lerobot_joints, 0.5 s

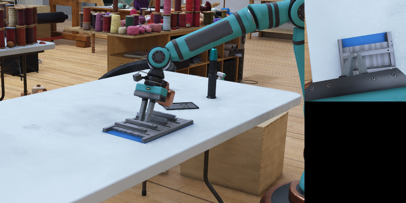R joints -41 11 103 21 52 118, 582 529 61, 0 38 -93, 100 3 1, 15. Base. Camera -409 1958 572, 54 -80 -25, -83 -56 2
{"j1.pos": -40.6, "j2.pos": 11.3, "j3.pos": 102.8, "j4.pos": 21.2, "j5.pos": 52.1, "j6.pos": 117.9, "grip.pos": 14, "forward.pos": 0.0, "left.pos": 0.0, "turn_left.pos": 0.0}

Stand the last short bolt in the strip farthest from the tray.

{"j1.pos": -38.9, "j2.pos": 10.7, "j3.pos": 100.5, "j4.pos": 11.5, "j5.pos": 60.4, "j6.pos": 115.9, "grip.pos": 14, "forward.pos": 0.1, "left.pos": -0.1, "turn_left.pos": 0.0}
